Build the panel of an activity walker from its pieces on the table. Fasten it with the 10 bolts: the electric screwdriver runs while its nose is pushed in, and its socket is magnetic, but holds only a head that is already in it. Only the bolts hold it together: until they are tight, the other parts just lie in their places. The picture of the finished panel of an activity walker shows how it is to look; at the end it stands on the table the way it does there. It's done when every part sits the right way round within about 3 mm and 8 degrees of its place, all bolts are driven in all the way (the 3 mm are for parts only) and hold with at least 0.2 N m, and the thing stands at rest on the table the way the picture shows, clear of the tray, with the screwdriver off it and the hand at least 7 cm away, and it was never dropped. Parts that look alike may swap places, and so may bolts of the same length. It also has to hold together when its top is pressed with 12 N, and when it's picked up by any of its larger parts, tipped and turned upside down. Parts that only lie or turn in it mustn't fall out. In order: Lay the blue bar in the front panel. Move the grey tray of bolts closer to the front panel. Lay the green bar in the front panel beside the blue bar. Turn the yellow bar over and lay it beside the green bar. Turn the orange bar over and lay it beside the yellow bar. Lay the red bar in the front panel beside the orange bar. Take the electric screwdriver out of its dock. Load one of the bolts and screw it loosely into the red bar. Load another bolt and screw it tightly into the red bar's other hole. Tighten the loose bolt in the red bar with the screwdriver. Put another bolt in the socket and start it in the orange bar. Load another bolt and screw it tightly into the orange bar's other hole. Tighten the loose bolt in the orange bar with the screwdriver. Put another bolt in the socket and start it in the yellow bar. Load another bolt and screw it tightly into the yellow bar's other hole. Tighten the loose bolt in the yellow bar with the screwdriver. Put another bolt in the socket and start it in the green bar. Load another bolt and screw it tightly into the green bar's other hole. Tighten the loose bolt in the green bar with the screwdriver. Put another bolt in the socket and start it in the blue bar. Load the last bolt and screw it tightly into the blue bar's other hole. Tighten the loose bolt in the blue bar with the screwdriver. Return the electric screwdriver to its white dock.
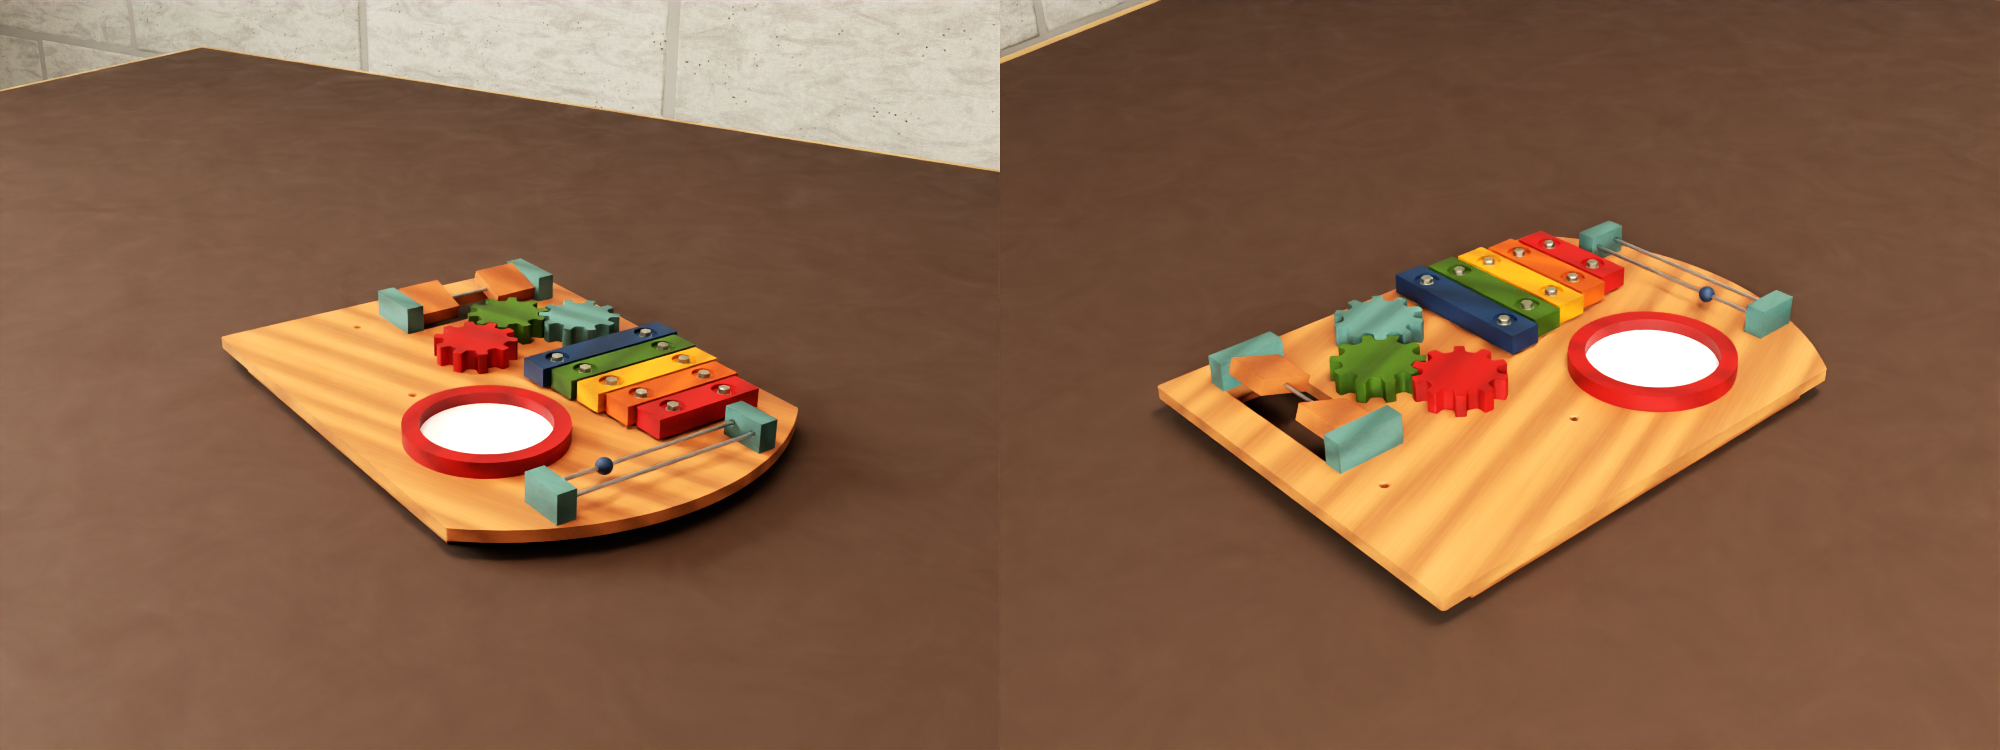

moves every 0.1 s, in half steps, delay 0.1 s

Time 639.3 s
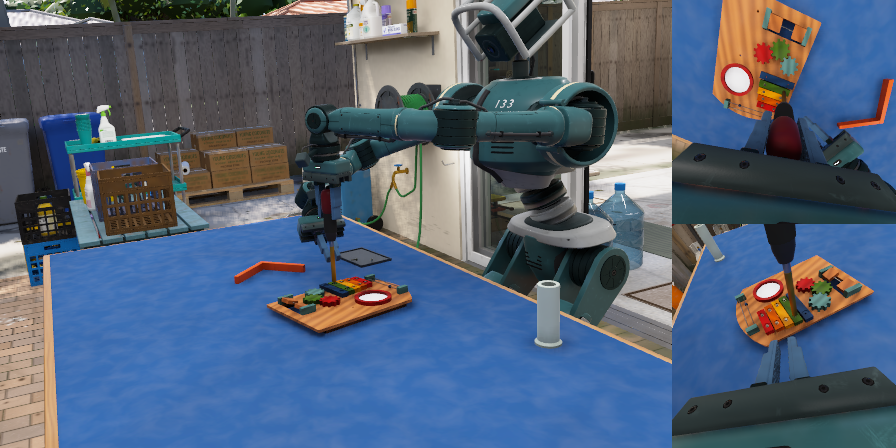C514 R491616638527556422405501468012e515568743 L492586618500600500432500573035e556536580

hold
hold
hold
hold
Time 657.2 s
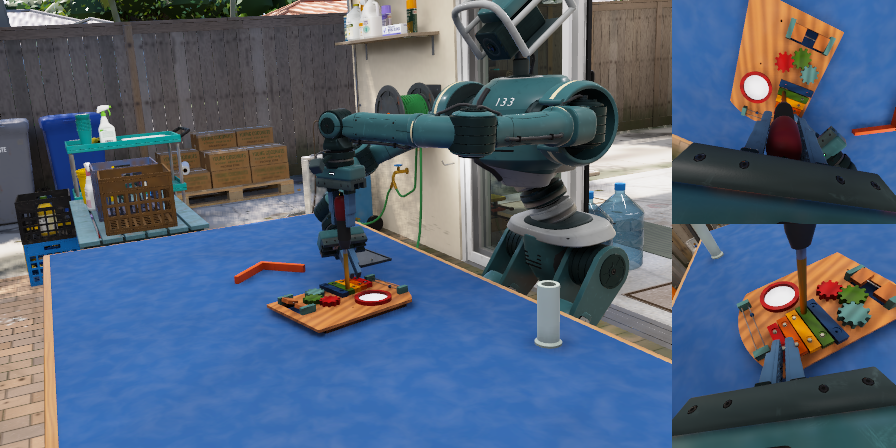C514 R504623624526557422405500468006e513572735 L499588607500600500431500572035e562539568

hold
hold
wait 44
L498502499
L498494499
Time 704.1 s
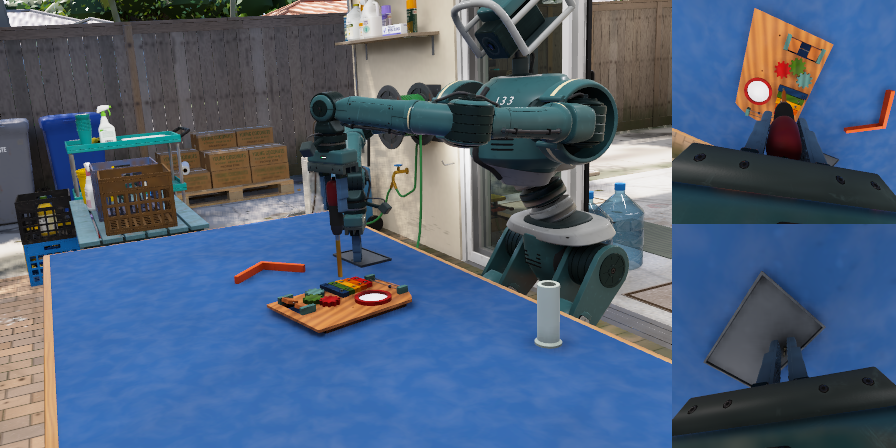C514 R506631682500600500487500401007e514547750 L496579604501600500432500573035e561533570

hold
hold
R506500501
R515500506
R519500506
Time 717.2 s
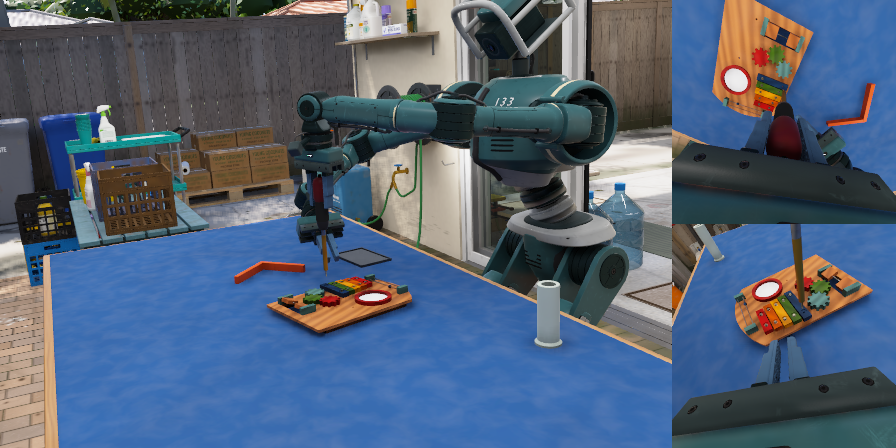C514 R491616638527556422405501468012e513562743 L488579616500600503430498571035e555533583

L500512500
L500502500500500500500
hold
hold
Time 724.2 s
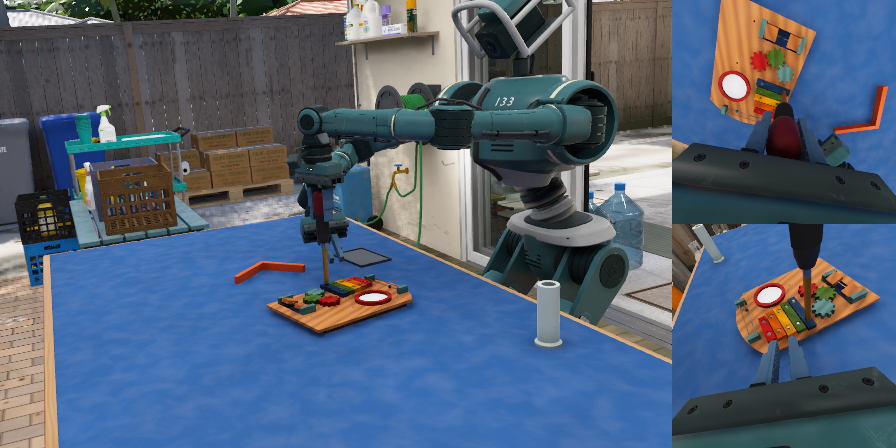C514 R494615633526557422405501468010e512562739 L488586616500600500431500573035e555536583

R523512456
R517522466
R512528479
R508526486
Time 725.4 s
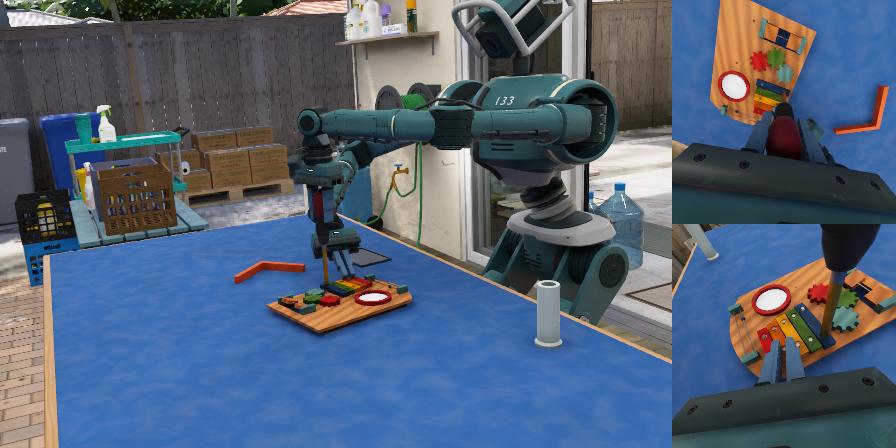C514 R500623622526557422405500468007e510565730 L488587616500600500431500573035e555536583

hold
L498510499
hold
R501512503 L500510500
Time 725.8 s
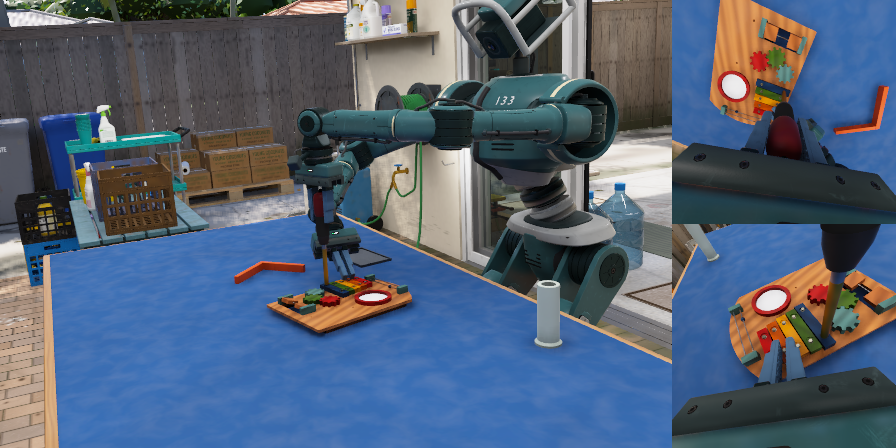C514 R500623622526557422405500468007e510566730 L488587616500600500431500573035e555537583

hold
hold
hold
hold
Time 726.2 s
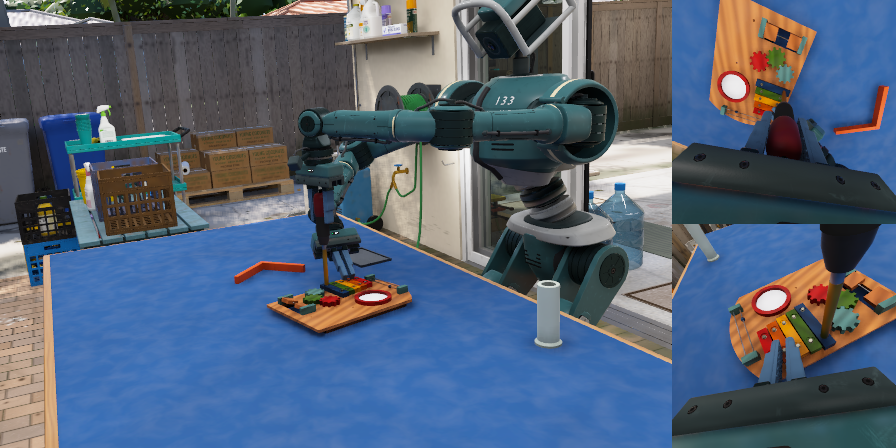C514 R500623622526557422405500469007e510566730 L488587616500600500431500573035e555537583

hold
L498510499
hold
hold
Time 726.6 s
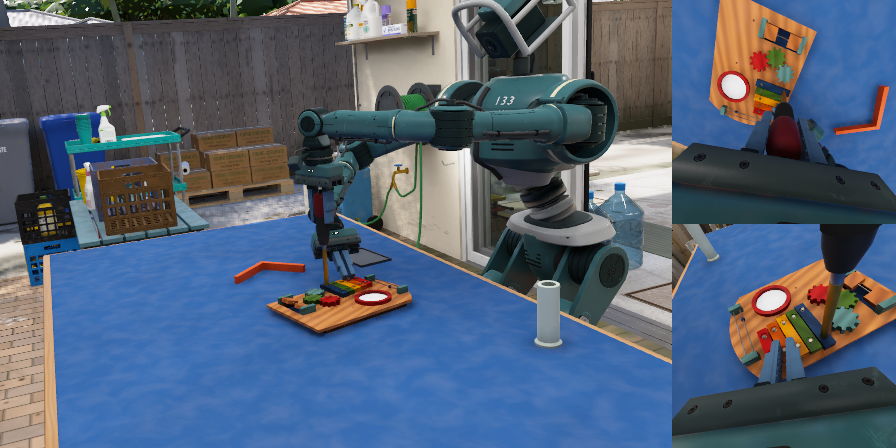C514 R500623622526557422405500469007e510566730 L488587616500600500431500573035e555537583

L499510502
hold
hold
hold
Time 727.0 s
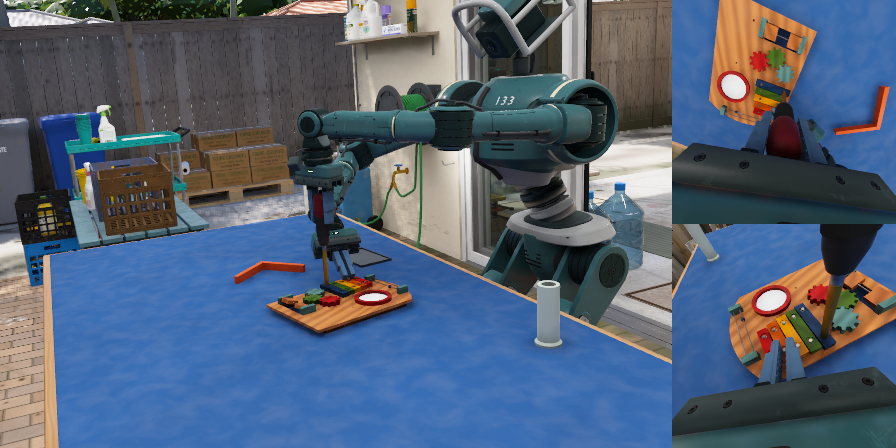C514 R500623622526557422405500469007e510566730 L488588616500600500431500573035e555537583

hold
hold
L500510500
hold
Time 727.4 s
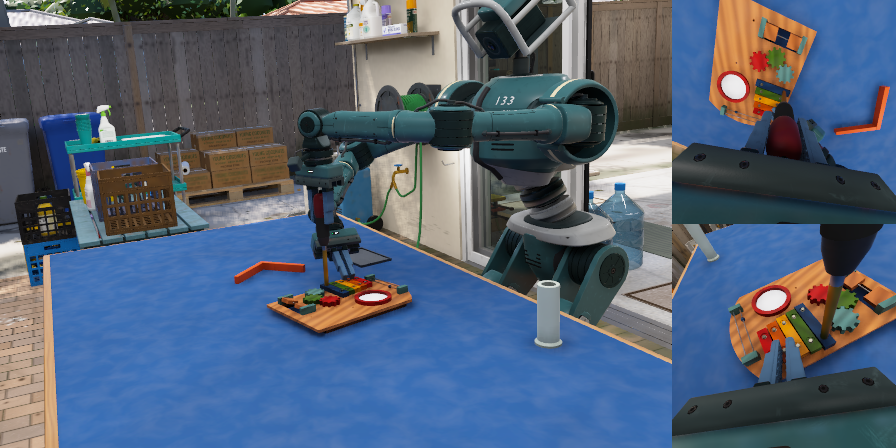C514 R500623622526557422405500469007e510566730 L488588616500600500431500573035e555537583

hold
hold
hold
hold
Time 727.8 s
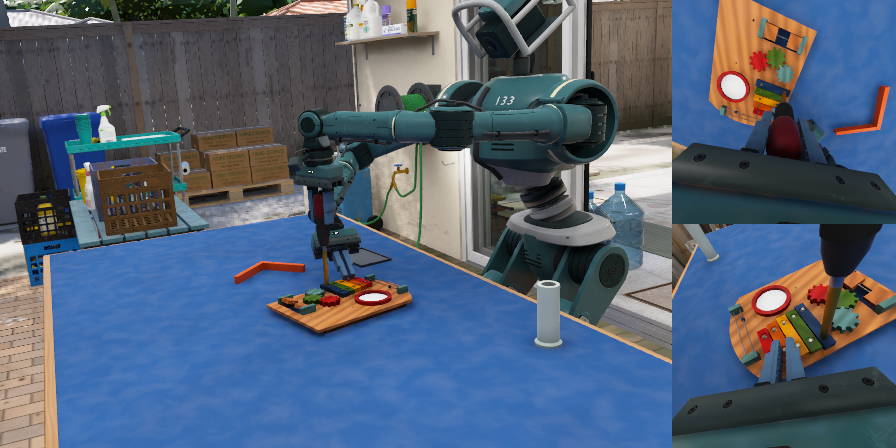C514 R500623622526557422405500469007e510566730 L488588616500600500431500573035e555537583

hold
hold
hold
hold
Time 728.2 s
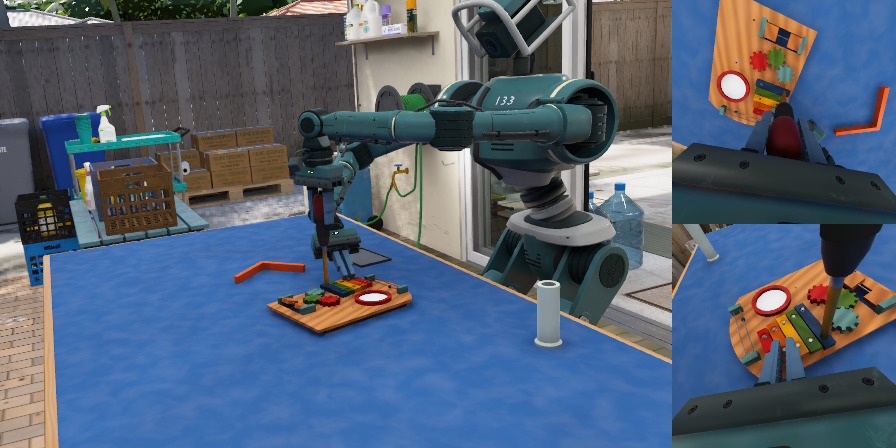C514 R500623622526557422405500469007e510566730 L488588616500600500431500572035e555537583

hold
hold
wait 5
L498496499
L500486500
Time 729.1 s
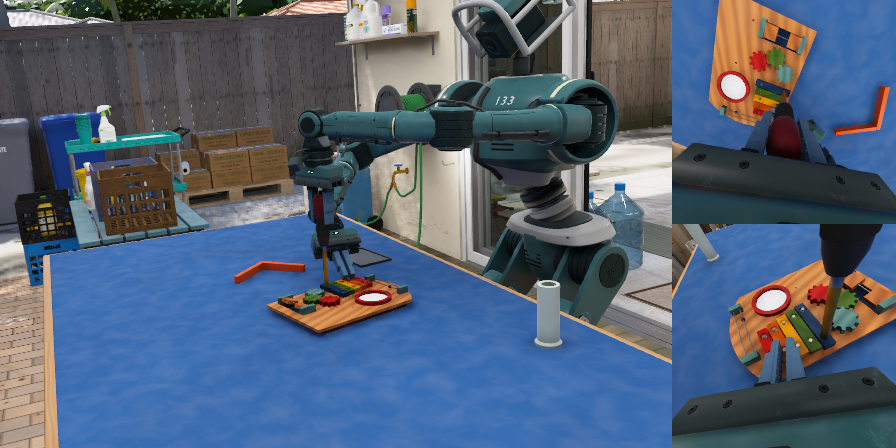C514 R500623622526557422405500469007e510566730 L488588616500600500431500573035e555537583

L502480497
L505474491
L519482471
L530490455
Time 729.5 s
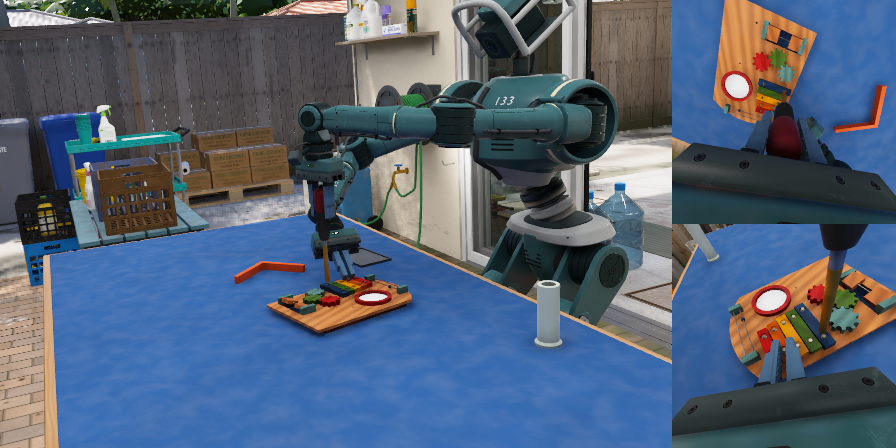C514 R500623622526557422405500468007e510566730 L489584615500600500432500573035e555535582

L535498446
L531504453
L521508471
L508510486
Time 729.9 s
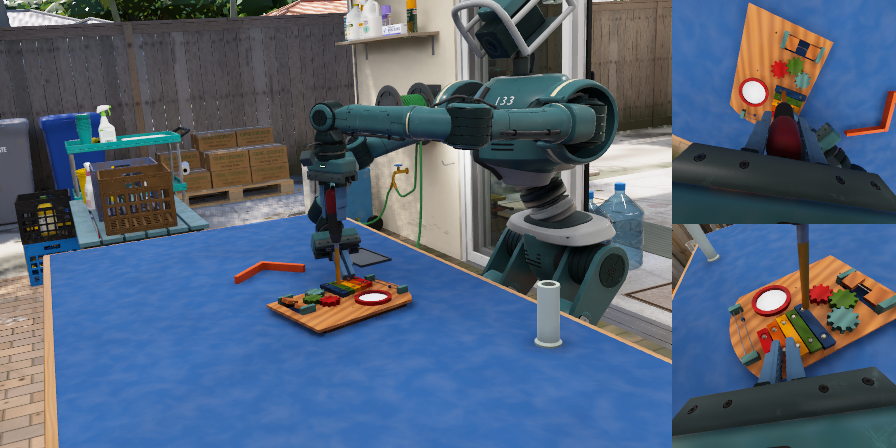C514 R500623622526557422405500468007e510566730 L496584605500600500431500573035e561535570

hold
hold
L500500500
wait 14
L500502500
L500504500
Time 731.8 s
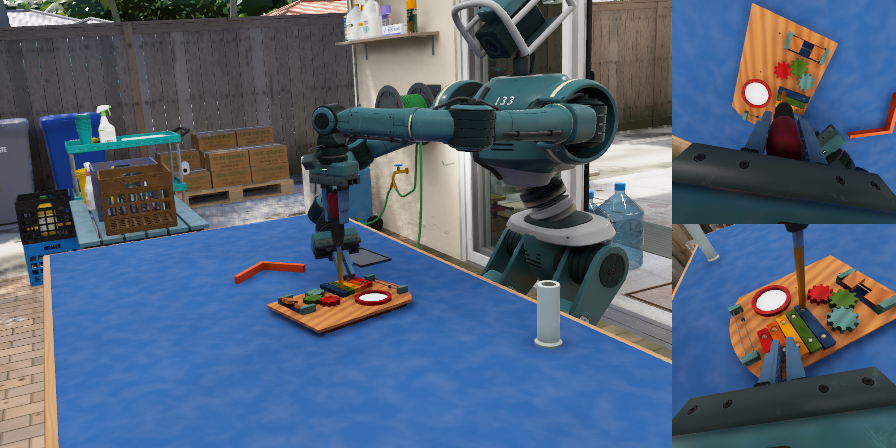C514 R500623622526557422405500468007e510566730 L496585604500600500431500573035e562536569

hold
L498504499
L497504498
L497504498
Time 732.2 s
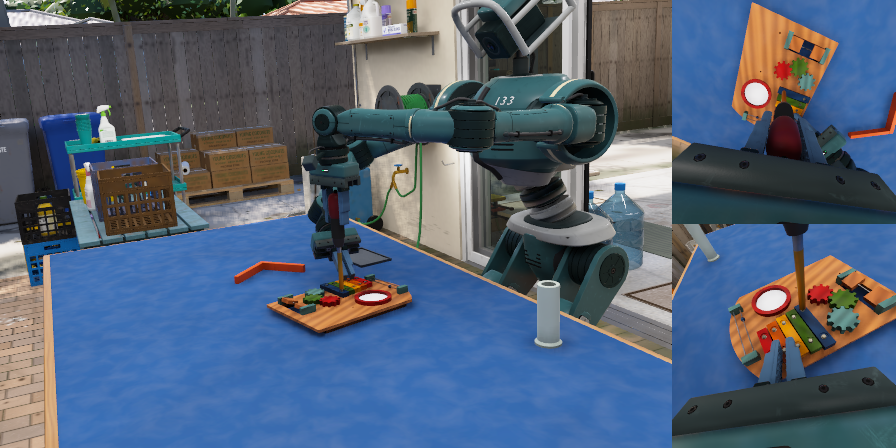C514 R500623622526557422405500468007e510566730 L496586604500600500431500573035e562536568

L499504497
L502504497
L504504498
L503504502
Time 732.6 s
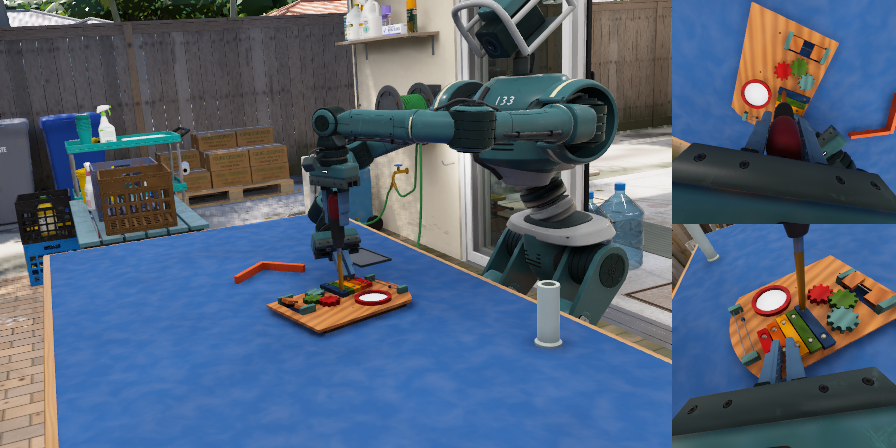C514 R500623622526557422405500469007e510566730 L496586604500600501431500573035e562536568

L500504504
L497502505
L496502502
L496502500
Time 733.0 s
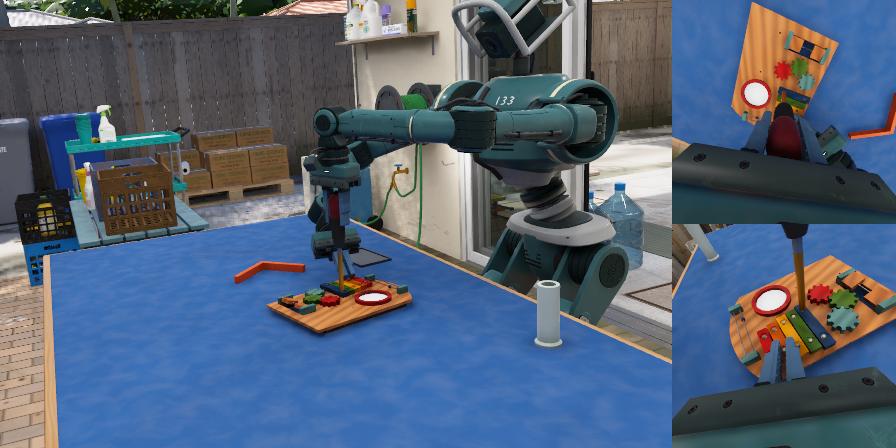C514 R500623622526557422405500469007e510566730 L496586604500600500431500573035e562536568

L495502497
hold
L500502500500500500500
hold
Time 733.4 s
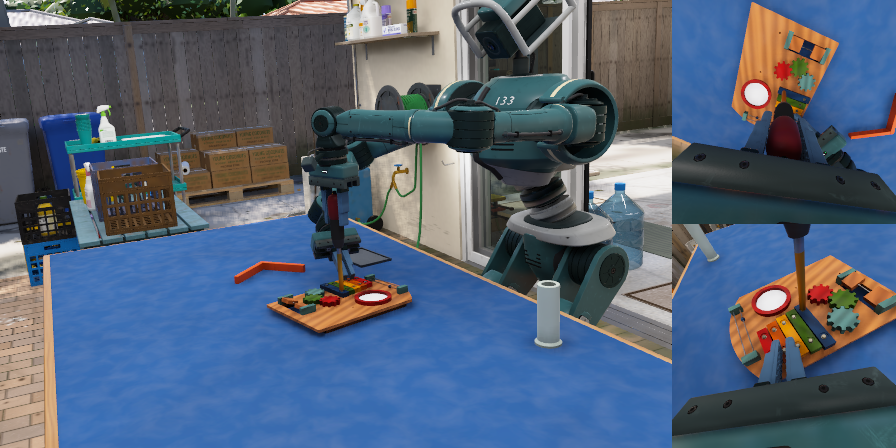C514 R500623622526557422405500469007e510566730 L496586604501600500431500573035e561536569

hold
hold
hold
hold
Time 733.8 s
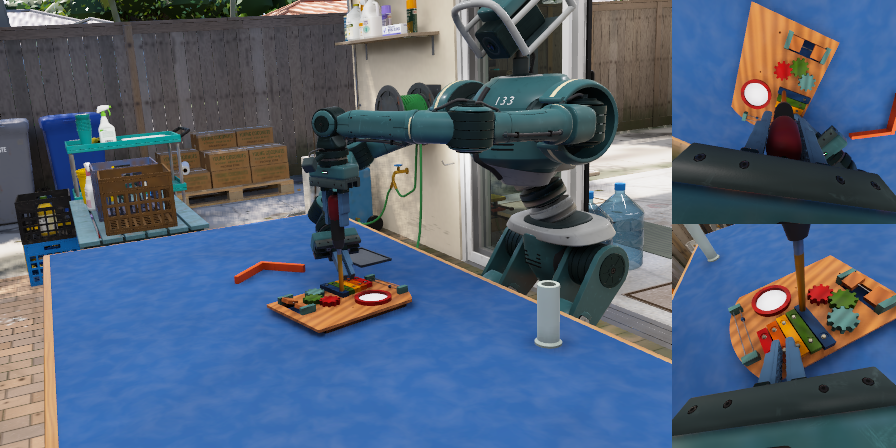C514 R500623622526557422405500468007e510566731 L496587604500600500431500573035e561536569

hold
hold
hold
hold
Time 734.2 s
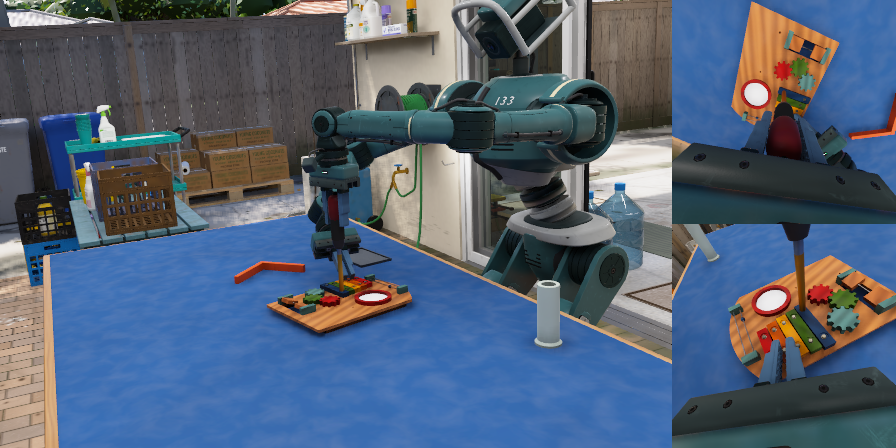C514 R500623622526557422405500468007e510566730 L496587604500600500431500573035e561536569

hold
hold
hold
hold
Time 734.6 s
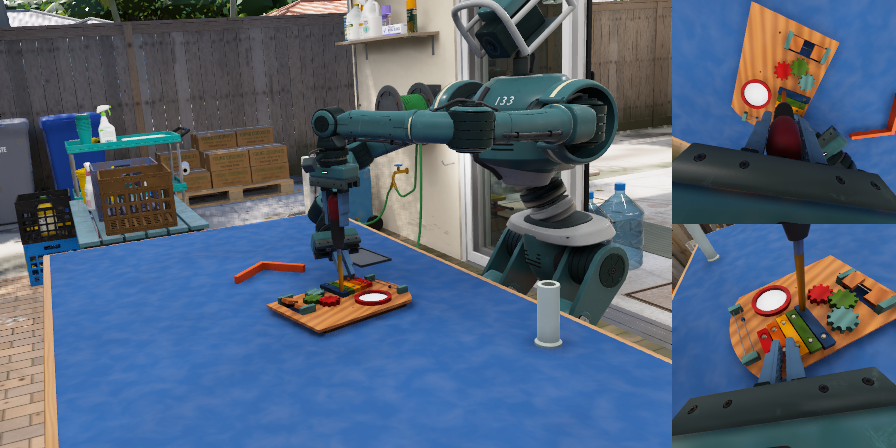C514 R500623622526557422405500468007e510566730 L496587604500600500431500573035e561536569

hold
hold
hold
L500500500
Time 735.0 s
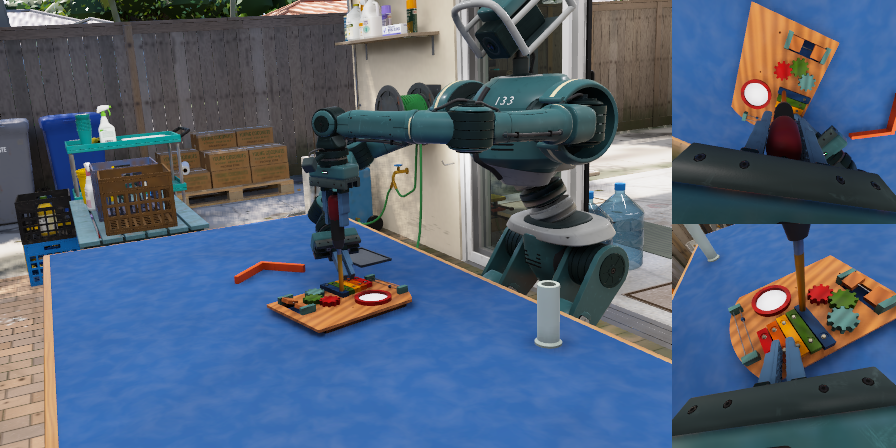C514 R500623622526557422405500468007e510566730 L496587604500600500431500573035e561536569

L500502500
L500506500
L500510500
L500512500
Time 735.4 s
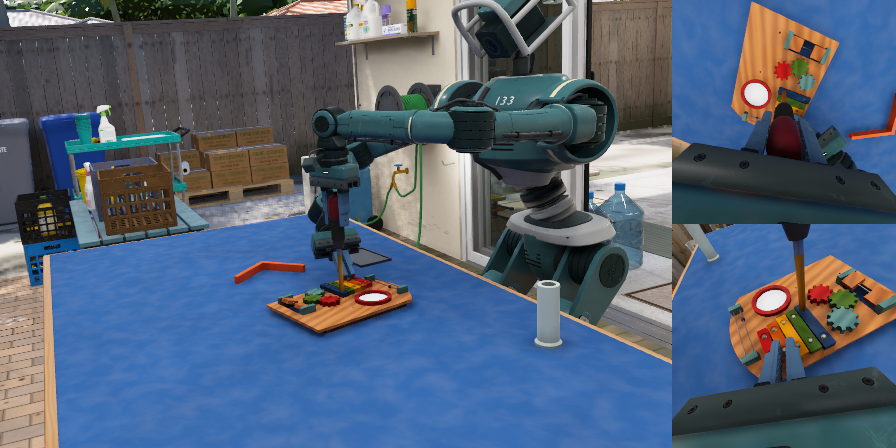C514 R500623622526557422405500469007e510566730 L496587604500600500431500573035e562536569

hold
L498510499
hold
hold
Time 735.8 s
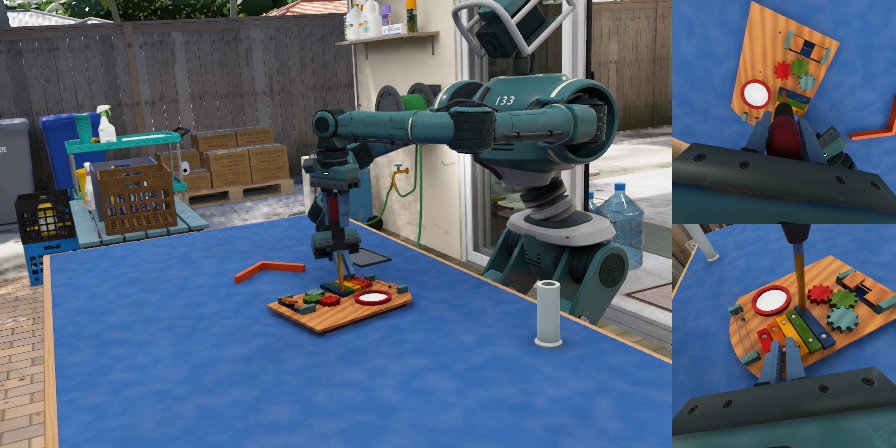C514 R500623622526557422405500469007e510566730 L496587604500600500431500573035e561537569

L500510500
hold
hold
hold
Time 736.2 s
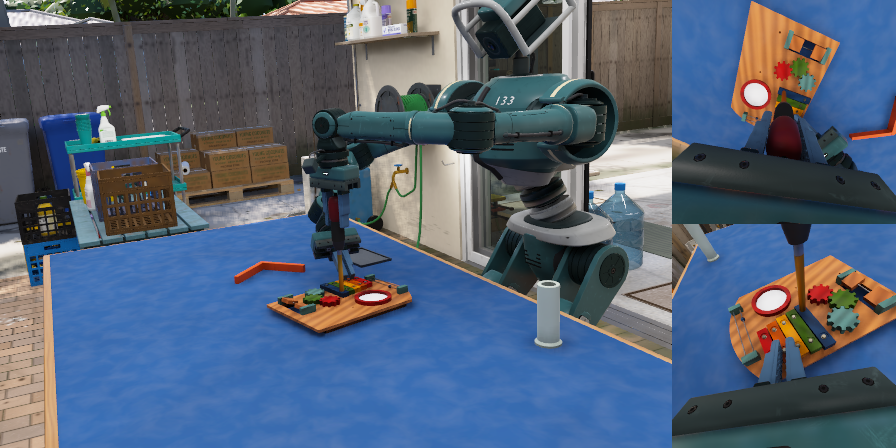C514 R500623622526557422405500469007e510566730 L496588604500600500431500573035e562537569

L498510499
hold
hold
L500510500
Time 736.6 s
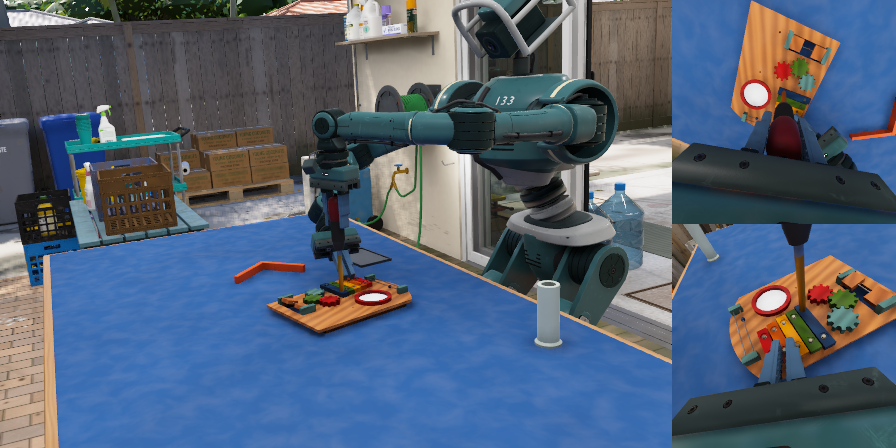C514 R500623622526557422405500469007e510566730 L496588604500600500431500573035e561537569

hold
hold
L498512499
hold
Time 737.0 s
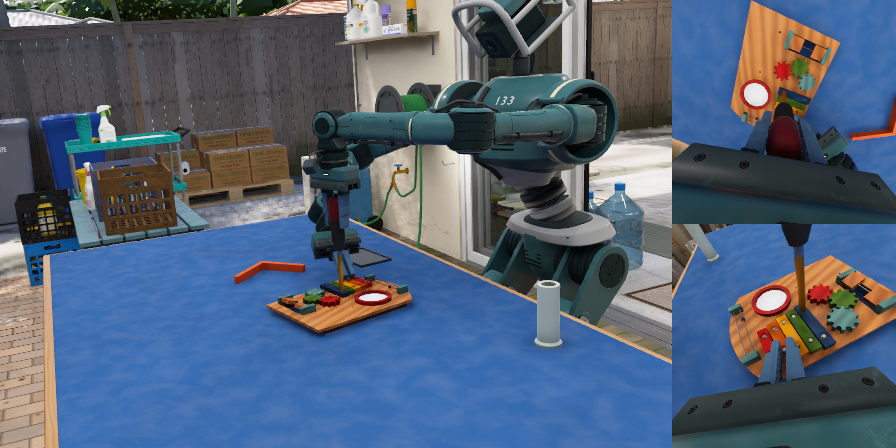C514 R500623622526557422405500469007e510566730 L496588604500600500431500573035e562537569

hold
hold
hold
hold
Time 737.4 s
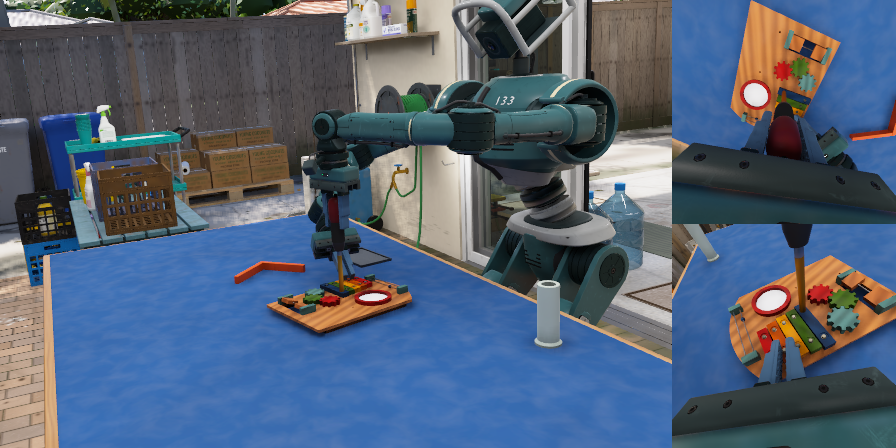C514 R500623622526557422405500469007e510566730 L496588604500600500431500573035e561537569

hold
hold
hold
hold
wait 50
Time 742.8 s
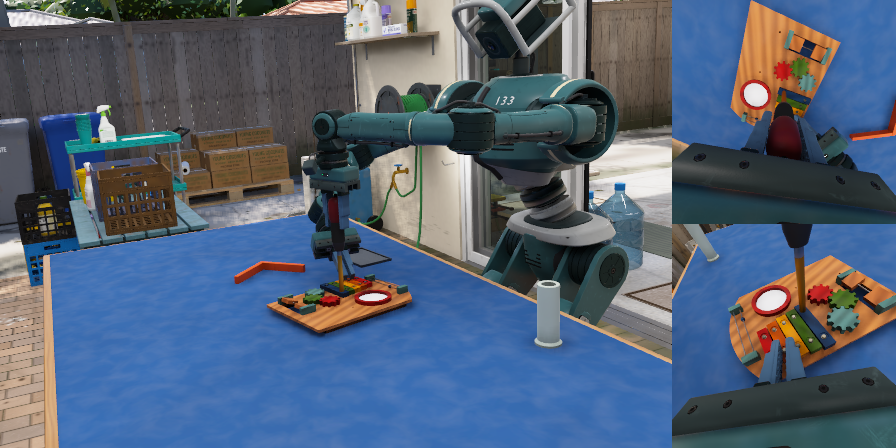C514 R500623622526557422405500469007e510566730 L496588604500600500431500573035e561537569

hold
hold
hold
hold
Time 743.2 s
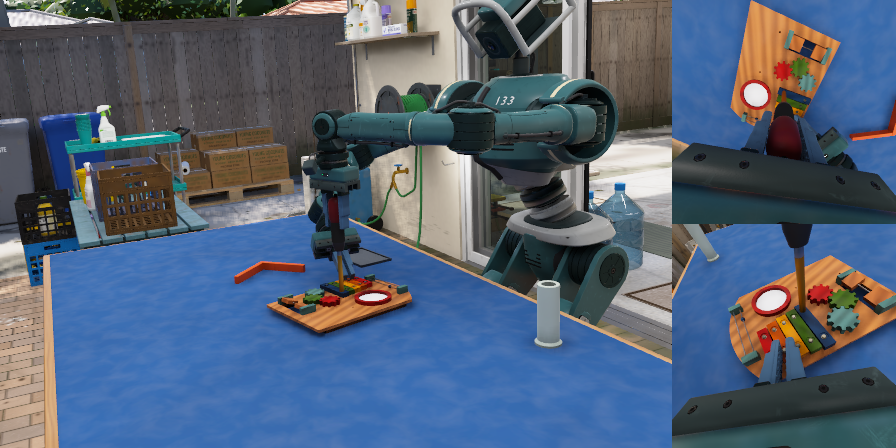C514 R500623622526557422405500469007e510566730 L496588604500600500431500573035e561537569

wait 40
L499502497
L501490498
L501472498
L498446499
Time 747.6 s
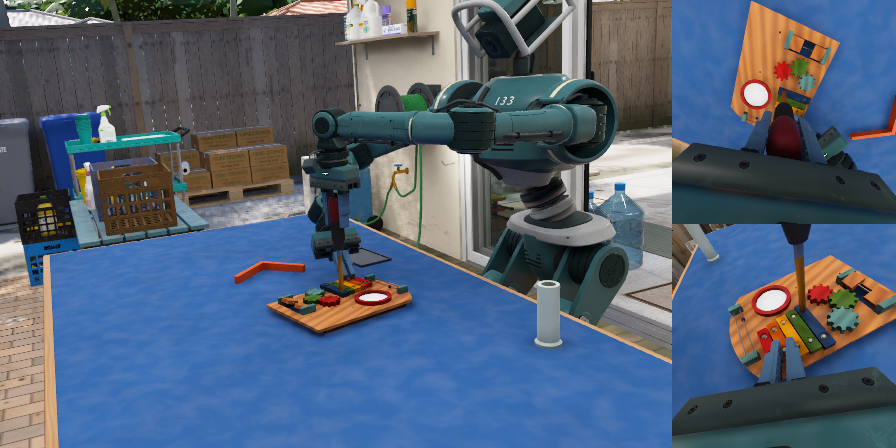C514 R500623622526557422405500468008e510566731 L496587604500600500431500573035e562537568

R500502504504500500505 L497424501
R498482508 L499410502
R495466518502500501516 L501412503
R490460529 L502422501
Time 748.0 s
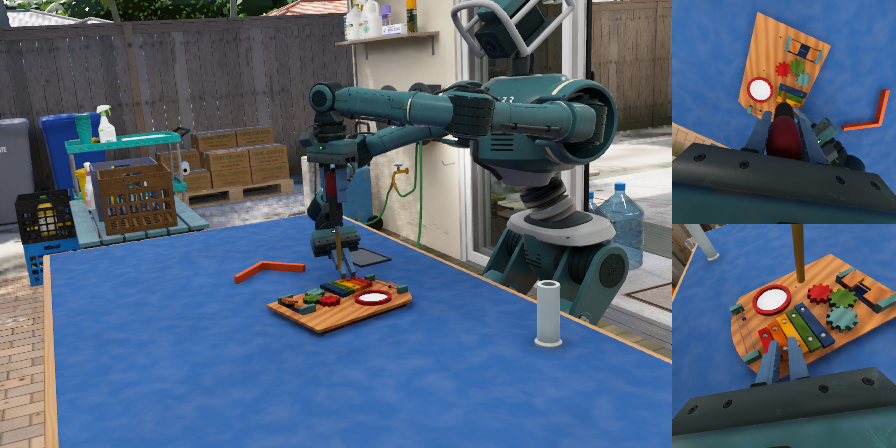C514 R499621623526558423405501468017e510564731 L496571604500600500431500573035e562530570

R490466545502500501516 L502450501
R490466559506500501500 L500478500
R497464574514500503508
R510464591526498508500
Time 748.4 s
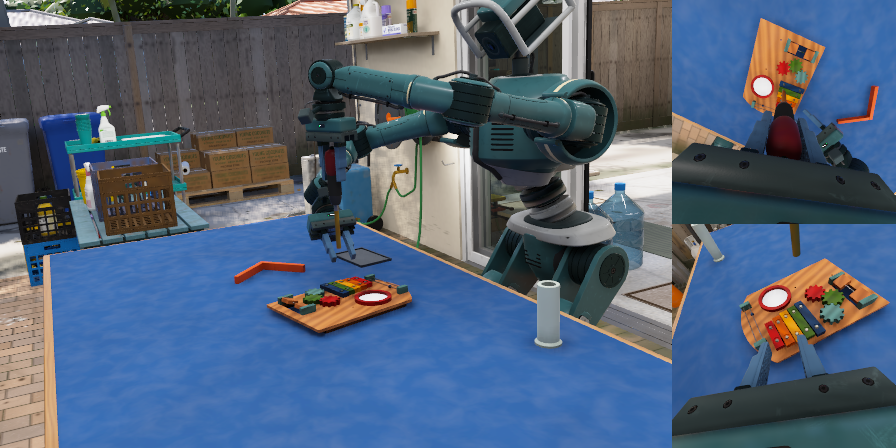C514 R497613633525560424405501469040e511559739 L496563604500600500431500573035e562524572

R521466601534498510500
R524470603537500512500 L500498500
R524474603539500513500
R524472608540500514500
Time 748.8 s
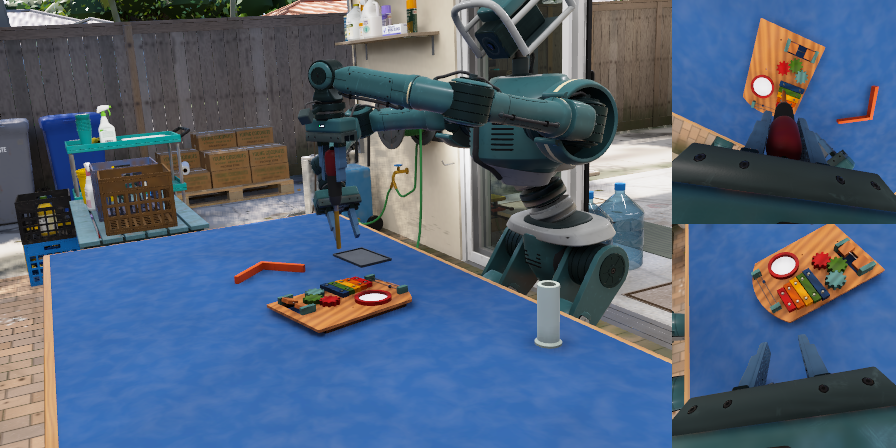C514 R501606654520578440405500469040e515545753 L496563604501600500431500573035e561524572

R523470610541500512500e538456551
R521470613541500512500
R522470611541498512500
R524468612541498512500
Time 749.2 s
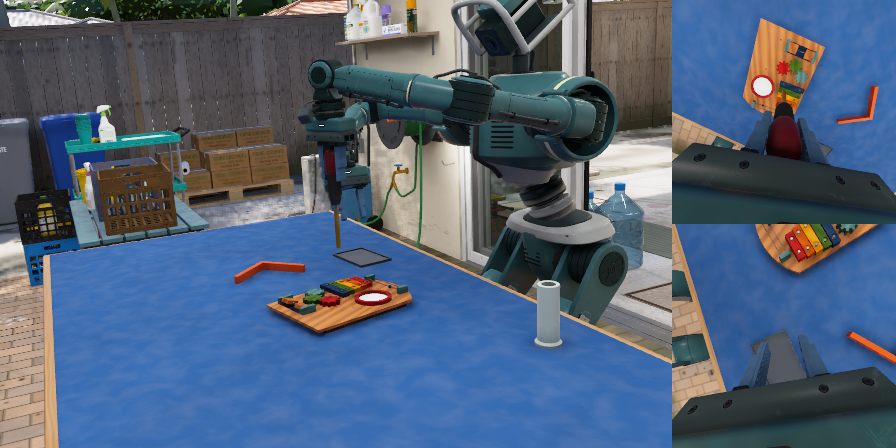C514 R506600677511593465405500469040e523537764 L496563604501600500431500573035e561524572

R523474605540500511500
R521490597538500510500
R516508581534500510500
R512522555526500508500
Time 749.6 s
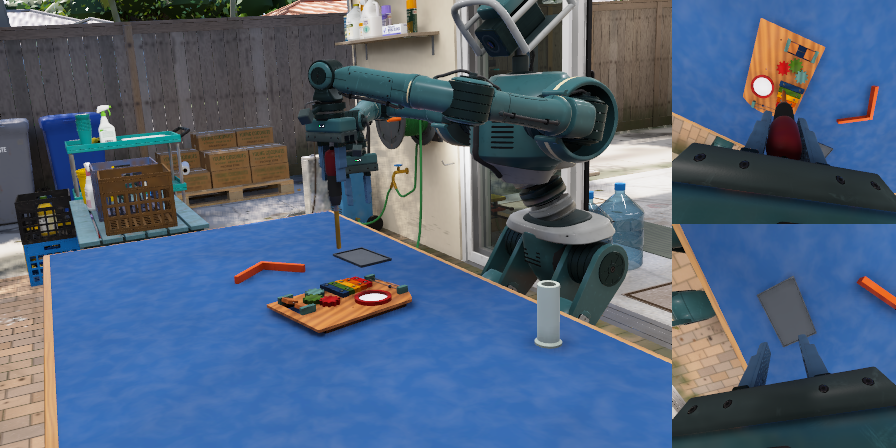C514 R510596697503599491405500469040e532536773 L496563604501600500431500573035e561524572

R508524530516500504500
R504514514
hold
hold
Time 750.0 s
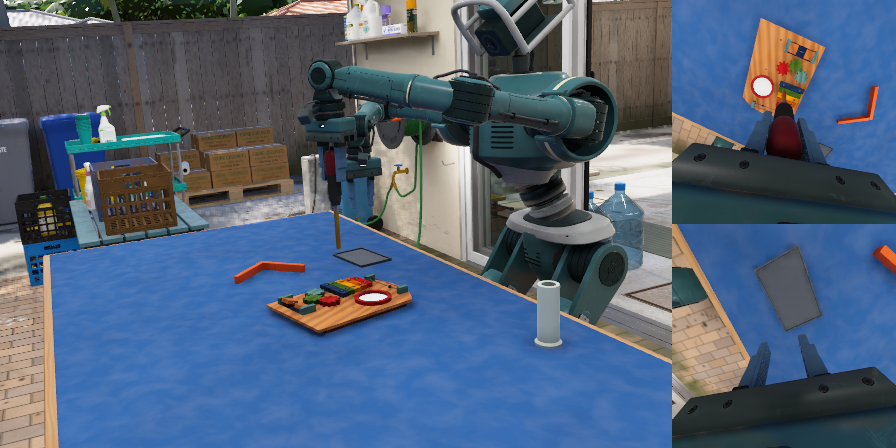C514 R511599703500600500405500469040e534537775 L496563604500600500431500573035e561524572

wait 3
B500501500
B500504500
B500509500
B500514500
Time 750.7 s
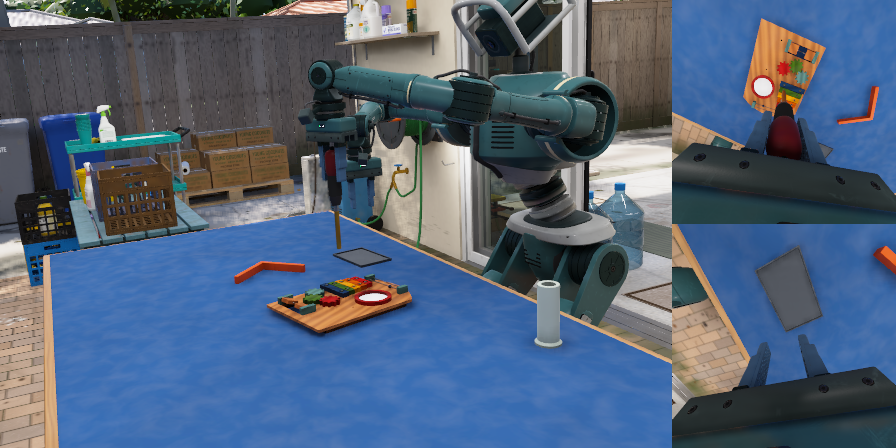C514 R512599702500600500405500469040e534537774 L496563603501600500431500573035e562524572

B500518500
B500522500
B500525500
B500528500
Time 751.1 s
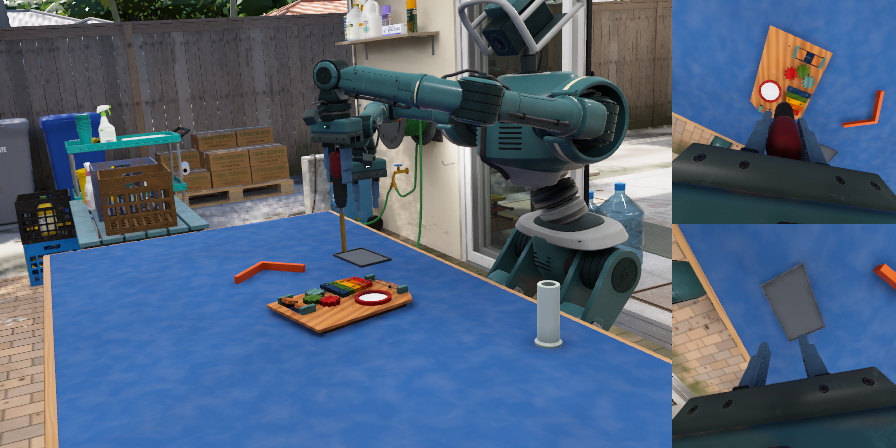C514 R515599695500600500405500469040e537537767 L500563596501600500431500573035e564524565

B500531500
B500534500
B500536500
B500537500
